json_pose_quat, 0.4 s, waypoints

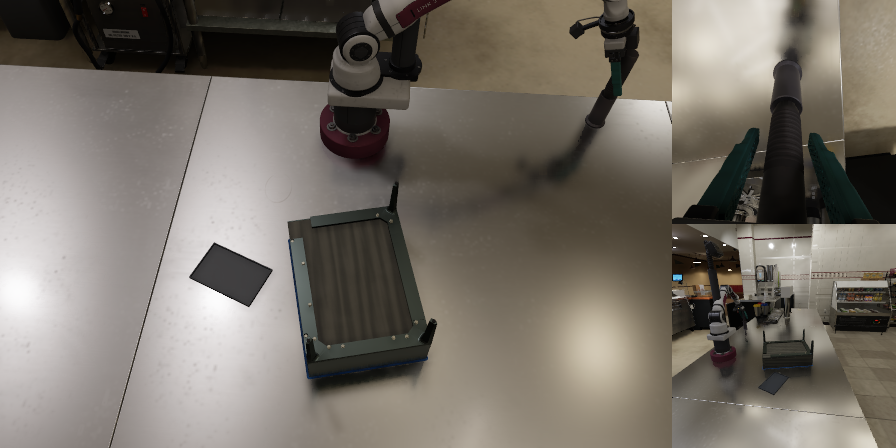R -80 606 138, 14 38 -91, -94 34 0, 52. Camera 981 36 1108, -54 -5 -84, -8 100 0
{"arm": {"position": [-0.080, 0.606, 0.138], "rotation": [0.170, -0.560, 0.802, 0.121], "gripper": 0.052}}

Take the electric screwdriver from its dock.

{"arm": {"gripper": 0.006}}
